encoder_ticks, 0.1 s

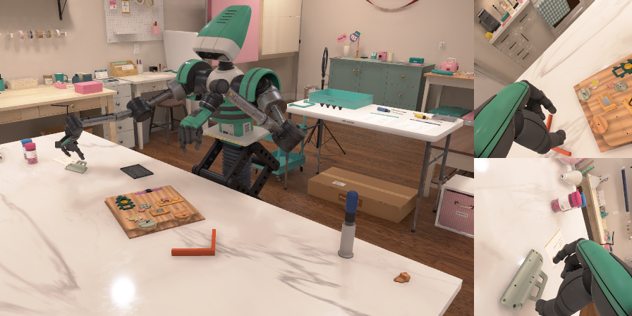R joints 66 25 -37 45 0 -107 62, 577 -439 71, -45 -13 -88, 28 -96 -1, 45, tips 15 6 124, 15 88 125, 6 44 74, -10 40 66, -21 39 59. L joints 51 55 -16 110 59 -93 18, 532 303 275, 1 0 -100, -99 16 0, 18, tips 15 -23 125, 15 -69 126, 6 -43 74, -10 -40 66, -21 -39 60. Torso joints 229. Base. Camera 1406 1309 713, -70 -63 -34, -68 74 2
2795,2331,1627,2563,2049,835,2756,45,15,6,124,15,88,125,6,44,74,-10,40,66,-21,39,59,2628,2668,1870,3303,2719,995,2256,18,15,-23,125,15,-69,126,6,-43,74,-10,-40,66,-21,-39,60,229,0,0,2048

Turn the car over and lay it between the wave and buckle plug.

2772,2338,1630,2584,2048,832,2772,46,15,6,124,15,88,125,6,44,74,-10,41,66,-22,39,59,2628,2668,1869,3303,2719,995,2256,18,15,-24,125,15,-69,125,6,-43,74,-10,-40,66,-21,-39,59,229,0,0,2048
